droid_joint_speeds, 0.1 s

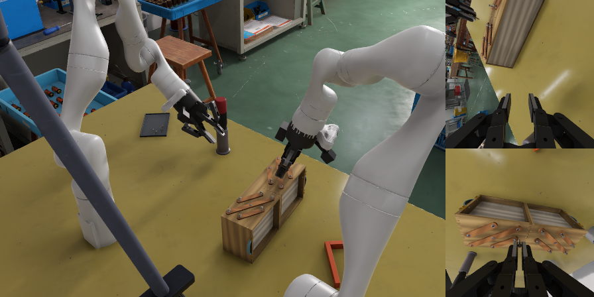R joints 1 38 -47 93 8 56 65, 414 -7 190, -17 29 -94, -94 -34 7, 6. L joints -24 34 3 118 -58 60 36, 459 282 148, 17 -71 -68, -52 52 -68, 30. Camera -348 -544 945, 57 56 -60, 68 -73 -4

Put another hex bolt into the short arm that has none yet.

[0.00, 0.00, 0.00, 0.00, 0.00, 0.00, 0.00, 0.96, -0.07, 0.02, -0.01, -0.20, 0.30, 0.00, 0.45, 0.65]
